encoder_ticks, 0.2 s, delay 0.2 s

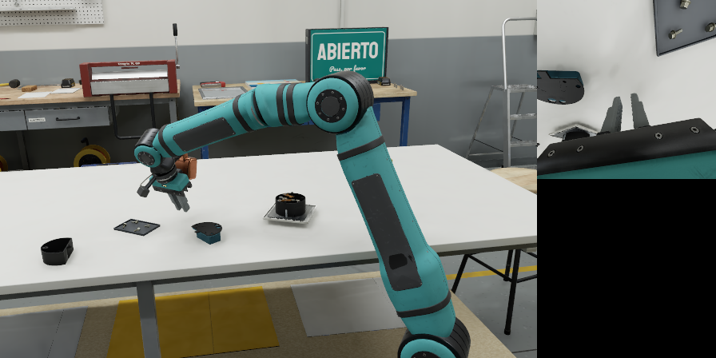R joints -53 19 92 -26 73 103, 591 551 68, 32 -28 -90, 66 76 0, 17. Camera -814 509 607, 94 -15 -32, -16 -99 -2
1443,2261,3098,1747,2875,3222,17

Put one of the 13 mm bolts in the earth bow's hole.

1449,2351,2948,1939,2923,3275,17
